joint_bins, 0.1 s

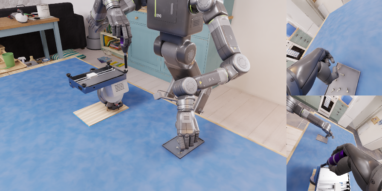R joints 69 9 -50 97 69 -90 4, 424 80 337, -6 1 -100, 34 94 -1, 28, tips 16 27 124, 24 70 125, 5 70 125, -10 43 56, -22 42 51. L joints 18 43 -20 86 11 -70 62, 496 464 36, 2 3 -100, -70 -71 -4, 4, tips 17 -33 106, 18 -61 108, 6 -43 74, -10 -40 66, -21 -39 60. Torso joints 345. Base. Camera 1058 834 621, -62 -62 -49, -71 70 0

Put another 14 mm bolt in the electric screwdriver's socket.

128 128 128 128 128 128 128 36 128 128 128 128 128 128 128 128 128 128 128 128 128 128 128 128 128 128 128 128 128 128 10 128 128 128 128 128 128 128 128 128 128 128 128 128 128 128 128 128 128 128
